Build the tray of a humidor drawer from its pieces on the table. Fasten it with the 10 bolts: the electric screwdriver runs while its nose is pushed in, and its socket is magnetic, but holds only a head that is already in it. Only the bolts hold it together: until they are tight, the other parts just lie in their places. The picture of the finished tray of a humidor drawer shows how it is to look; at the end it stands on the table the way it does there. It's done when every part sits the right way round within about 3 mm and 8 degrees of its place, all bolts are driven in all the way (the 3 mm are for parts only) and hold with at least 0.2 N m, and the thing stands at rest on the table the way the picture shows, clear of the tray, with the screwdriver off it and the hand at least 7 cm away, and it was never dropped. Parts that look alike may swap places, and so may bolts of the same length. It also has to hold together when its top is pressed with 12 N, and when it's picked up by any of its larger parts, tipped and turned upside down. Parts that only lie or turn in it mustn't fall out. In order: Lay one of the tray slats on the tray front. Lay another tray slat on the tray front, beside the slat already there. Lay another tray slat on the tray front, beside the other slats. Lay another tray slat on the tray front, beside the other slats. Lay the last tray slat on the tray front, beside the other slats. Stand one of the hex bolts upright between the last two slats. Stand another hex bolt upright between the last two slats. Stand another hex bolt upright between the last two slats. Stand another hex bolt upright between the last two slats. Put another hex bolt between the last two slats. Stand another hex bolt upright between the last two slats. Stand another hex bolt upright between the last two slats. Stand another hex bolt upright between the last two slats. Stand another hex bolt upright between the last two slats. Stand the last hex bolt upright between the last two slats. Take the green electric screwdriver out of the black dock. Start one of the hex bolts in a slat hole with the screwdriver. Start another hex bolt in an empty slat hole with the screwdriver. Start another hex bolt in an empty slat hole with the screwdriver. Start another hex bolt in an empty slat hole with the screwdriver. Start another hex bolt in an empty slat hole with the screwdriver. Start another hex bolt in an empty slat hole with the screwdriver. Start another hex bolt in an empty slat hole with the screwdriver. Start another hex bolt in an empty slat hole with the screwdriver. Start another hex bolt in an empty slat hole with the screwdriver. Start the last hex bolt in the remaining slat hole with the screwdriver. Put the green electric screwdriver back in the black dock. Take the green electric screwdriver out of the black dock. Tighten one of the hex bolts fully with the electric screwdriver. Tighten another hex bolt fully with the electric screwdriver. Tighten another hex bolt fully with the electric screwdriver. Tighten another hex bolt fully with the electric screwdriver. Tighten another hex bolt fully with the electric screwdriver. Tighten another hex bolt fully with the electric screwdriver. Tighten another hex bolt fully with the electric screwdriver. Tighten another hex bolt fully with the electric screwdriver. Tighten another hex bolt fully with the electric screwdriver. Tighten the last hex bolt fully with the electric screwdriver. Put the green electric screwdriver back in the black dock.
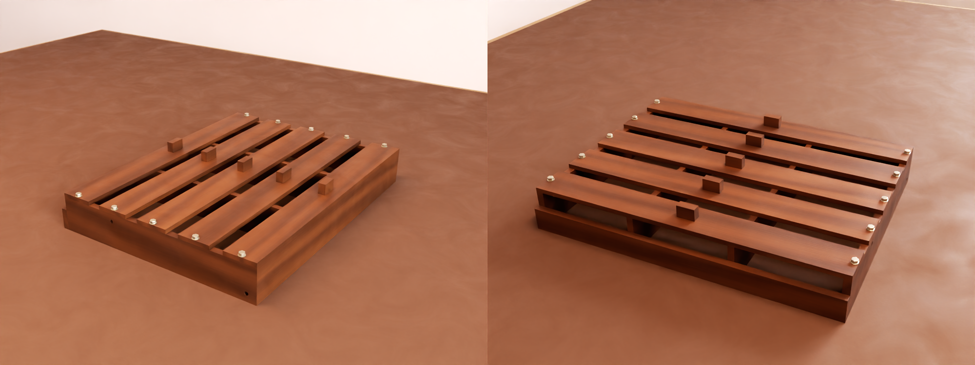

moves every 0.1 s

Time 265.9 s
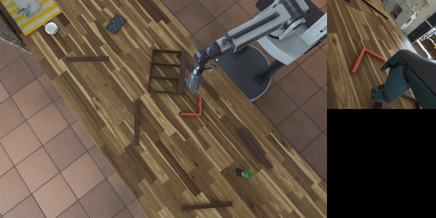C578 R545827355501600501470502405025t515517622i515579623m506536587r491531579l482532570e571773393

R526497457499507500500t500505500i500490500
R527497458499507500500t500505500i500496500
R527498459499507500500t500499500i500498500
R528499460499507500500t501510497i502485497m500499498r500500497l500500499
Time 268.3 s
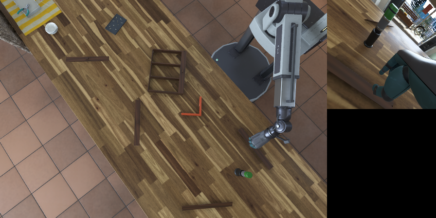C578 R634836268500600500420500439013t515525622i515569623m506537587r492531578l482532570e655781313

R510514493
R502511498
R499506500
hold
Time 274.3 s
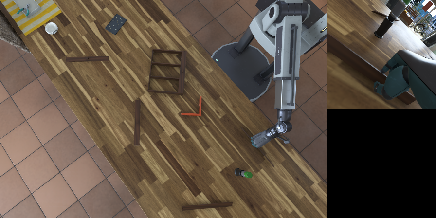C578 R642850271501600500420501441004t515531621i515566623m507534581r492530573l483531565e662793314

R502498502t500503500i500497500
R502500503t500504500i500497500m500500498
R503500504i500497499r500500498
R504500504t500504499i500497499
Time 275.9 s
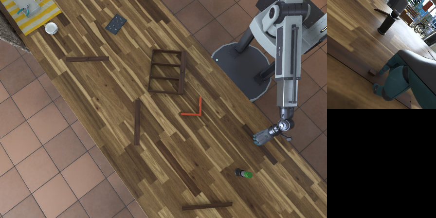C578 R647853275501600500419501441014t515525622i515571623m507537586r491531578l482532569e666795318

R500496500i500507500
R500492500
R499487500r500500499
R499483500
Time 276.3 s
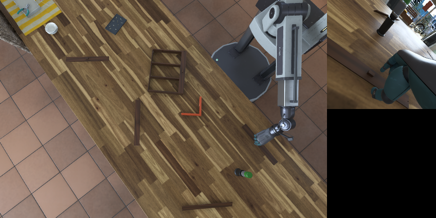C578 R648849275501600500420501441025t515518622i515578623m507537586r491531579l482532570e666792318

R499483500
R499489500
hold
hold
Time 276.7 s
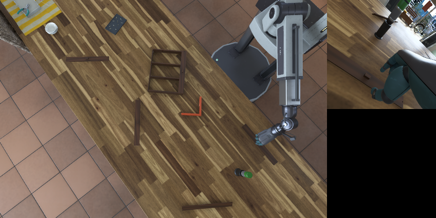C578 R648845275501600500419501441025t515517622i515578623m507537586r491532579l482532570e666788318

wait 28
Rt500498500i500503500
Rt500490501i500511499
Rt500481501i500520497
Rt500477500i500521496
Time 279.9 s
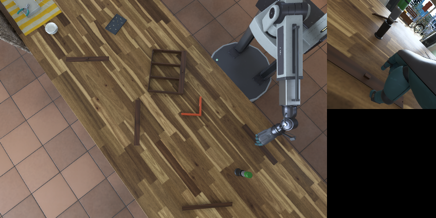C578 R648845275501600500420501441040t515508623i515589622m507537586r491532579l482532570e666788318

Rt500482499i500515497
hold
hold
hold
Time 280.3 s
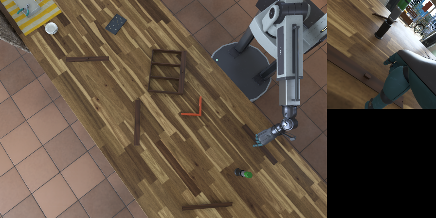C578 R648845275501600500420501441066t515490622i515604618m507537586r491532579l482532570e666788318

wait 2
Rt500502500i500498501
R499500500500497500500t500506500i500495502
R499500500500493500500t500509500i500493503
R499500499499489500500t500510500i500491503
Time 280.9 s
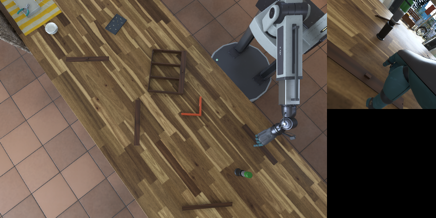C578 R648845274501600500424500435055t515497622i515598620m507537586r491532579l482532570e666788319

R499500498499485500500t500509499i500491501
R500500498500480500500t500510493i500490494
R500499498500477500500t500511488i500490489
R500499497500475500500t500509487i501490485
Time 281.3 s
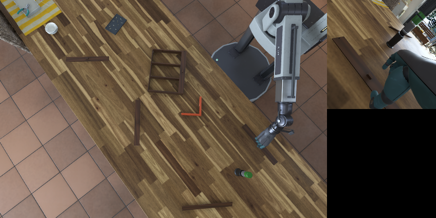C578 R648845273500600500447500415035t515511613i515584614m507537586r491532579l482532570e661788323

R500499497500475499500t501509490i501490489
R500500497500475499500t502509493i502490494
R499500497499475499500t502510495i502490498
R500500497499475499500t501509498i501494500
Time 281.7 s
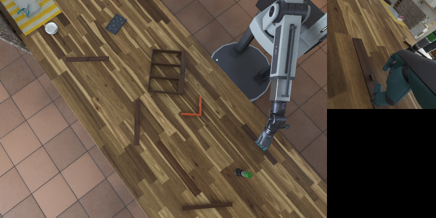C578 R649845272500600500481500402017t517522604i517571605m507537586r491532579l482532570e653788324

R500500497500475499500t500505499i500495500
R500501496500474499500t500501499i500498499
R499501496500474499500t500506498i501492497m500499498r500499497l501500498
R500501496500474499500t501512495i502486493m500498496r500499496l501499496
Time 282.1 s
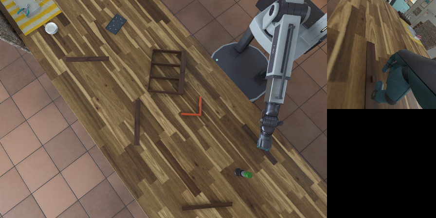C578 R649845270500600500518500402007t517528603i518565604m507536585r491531577l482532569e645789322

R500501497500475499500t502514495i503486493m500498496r500499496
R500501497500475499500t500496502i499506503m500501502r500500501l500500502
R500503497500476499500l500501502
R500507498500480499500r500501502l500501502
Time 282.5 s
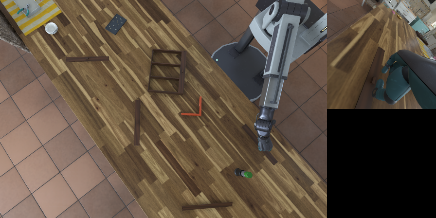C578 R650847269500600499551500414007t518529603i518566605m507536586r491531578l482532569e638790316

R500511499500486499500l500501502
R500512499501492499500
R499511499
R499507500l500500501
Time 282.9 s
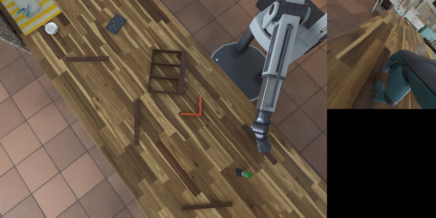C578 R650852269500600500560500420010t517527604i518568605m507537586r491532578l482532570e635794312

hold
hold
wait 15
R499501501
R499505501499500500500
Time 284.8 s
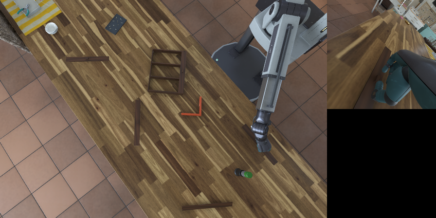C578 R650852269500600500560500420010t517527604i518568605m507537586r491532578l482532570e635795312

R499509502
R498510502
R498508501
hold
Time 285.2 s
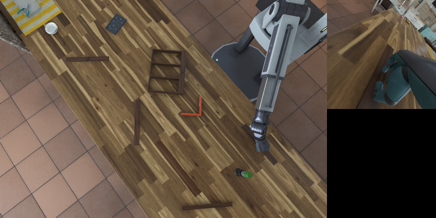C578 R650856269500600499560499420010t517527604i518568605m507537586r491532578l482532570e635798313

R500501500
hold
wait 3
R499500500
R499501500
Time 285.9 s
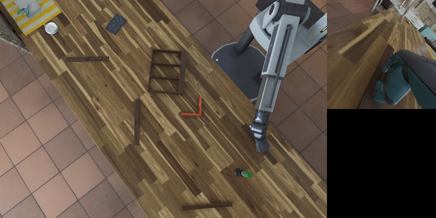C578 R650856269500600499560499420010t517527604i518568605m507537586r491532578l482532570e635799313

hold
hold
R499501500
Rt500502500i500498500
Rt500505500i500495499
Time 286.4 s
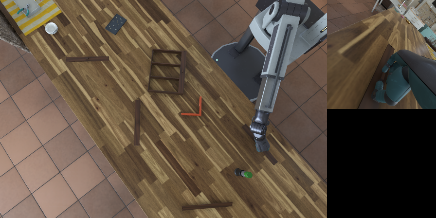C578 R650857269500600499560499420010t517527604i518567605m507537586r491532578l482532570e635799313

hold
Ri501495499
Rt500502500i501495499
Rt500502500i500500501
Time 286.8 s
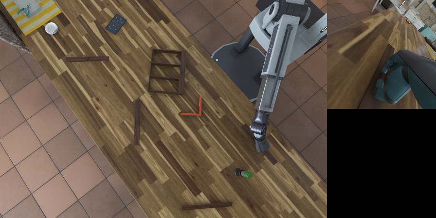C578 R650857269500600499560499420003t517532604i519562605m507537586r491532578l482532570e635799313

R499500501t500499499i500499499m500499500
Rt501502498i501496498m500498496r500499496l501499497
R499501500l502499496
Rt501505498i501495498m500498496r500499496
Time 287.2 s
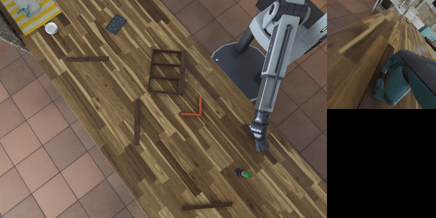C578 R650857269500600499560499420001t518532604i519561604m507535583r492531575l483531567e635799313

Rm500498496r500499496l502499496
R499501500m500498496r500499496l501499496
Rm500499496r500499496l501499496
Rt499503498m500499496r500499496l501499496
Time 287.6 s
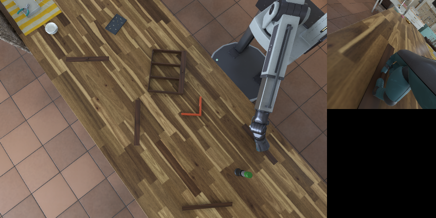C578 R650857269500600499560499420000t518533604i519562604m507533578r492530571l484530562e635799313

Rm500499496r500499496
Ri501494497m500499496r500499496l500500498
Rm500499496r500499496
Rm500500496r500500496l500501499
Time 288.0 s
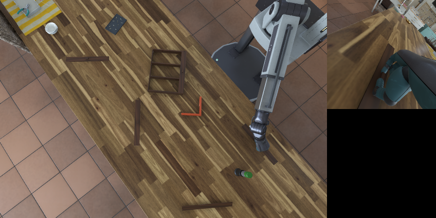C578 R650857269500600499560499420000t518533604i519561604m507532573r492528567l483530559e635799313

Rr500500496l500501499
Rm500501498l500501499
R499500500m500501498r500500497
R499496500
R499491500l501500500
R499488500
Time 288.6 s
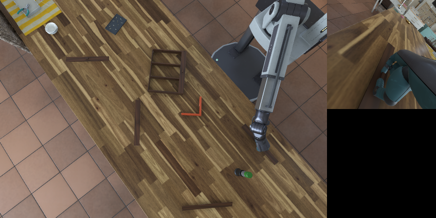C578 R650855269500600499560500420000t518533604i519561604m507533570r492529564l483531557e635798313

R499488500t500503498
hold
R499497500
hold
hold
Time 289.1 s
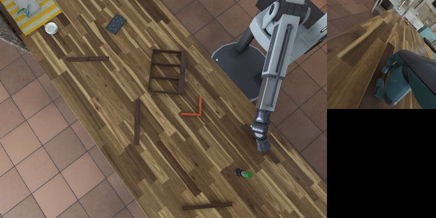C578 R650852269500600499560499420000t518533604i519561604m507533570r492529564l483531556e635795313

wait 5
Ri500495498
hold
hold
hold
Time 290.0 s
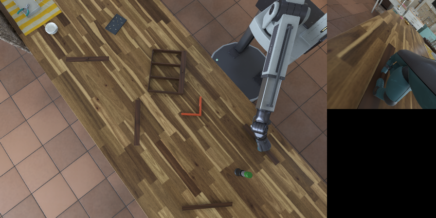C578 R650852269500600499560499420000t518533604i518562605m507533570r492529564l483531556e635795313

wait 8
R498496500
R498491501
R493488506
R483488515
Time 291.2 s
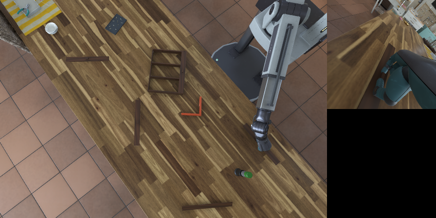C578 R649849270500600499560499420000t518533604i518562605m507533570r492529564l483531556e634793314

R473489523
R467491528500502500500
R464492531501503500500
R462492533501503500500
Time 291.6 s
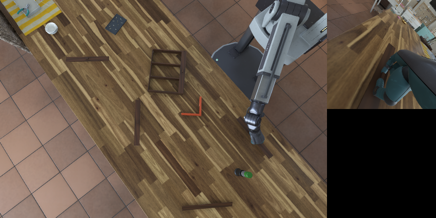C578 R636845281500600499558499418000t518533604i518562605m507533570r492529564l483531556e624789325

R461492534501504500500
R461493535501505501500
R461493535501505501500
R462492535501506500500
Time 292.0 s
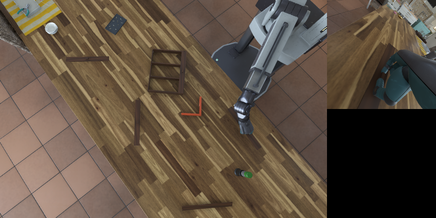C578 R620842296500600500552500415000t518533604i518562605m507533570r492529564l483531556e613786339

R462492535501507500500
R461494535501507500500
R462495534501507501500
R461496534501508501500
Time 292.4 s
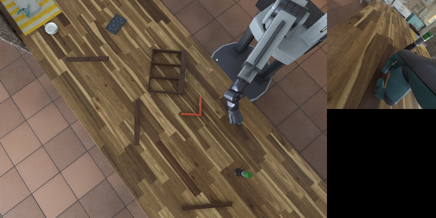C578 R604839311500600500543500410000t518533604i518562605m507533570r492529564l483531556e602783354

R461497535501509500500
R462497535501509500500
R463497535501509500500
R463497534501509501500
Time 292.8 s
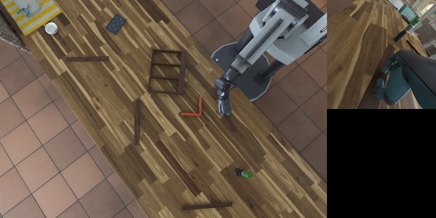C578 R589838325500600500531500405000t518533604i518562605m507533570r492529564l483531556e593782368

R461497533501509501500
R461499533502509500500
R460499534502509500500
R461499534501508500500
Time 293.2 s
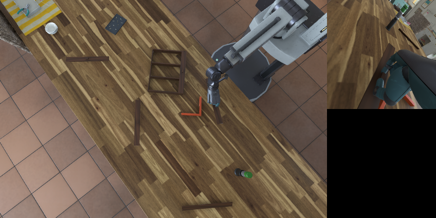C578 R573837340500600501518501402000t518533604i518562605m507533570r492529564l483531556e583781380

R461499534501508501500
R461500534501509501500
R461500535501509500500
R461500535501508500500
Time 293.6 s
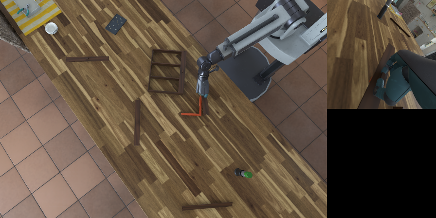C578 R557837354501600501506501400000t518533604i518562605m507533570r492529564l483531556e572780392

R461500534501507500500
R460501534501507500500
R461501533501506501500
R461501533501505501500
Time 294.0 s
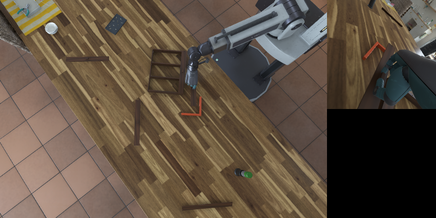C578 R540837369501600502496502400000t518533604i518562605m507533570r492529564l483531556e560781404

R461502534501505500500
R461502534501505500500
R462502533501504500500
R462502533
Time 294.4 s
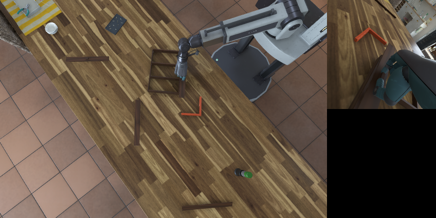C578 R524837383501600502490502401000t518533604i518562605m507533570r492529564l483531556e546782415

R467505529501501501500
R475510522
R484514513
R492515505500501500500
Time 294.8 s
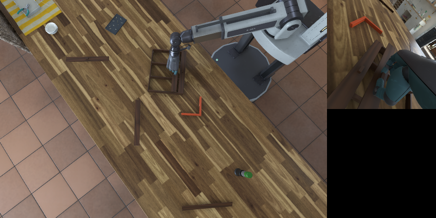C578 R513841393501600503489503401000t518533604i518562605m507533570r492529564l483531556e536785423

R498511500
R500505499
hold
R500500500
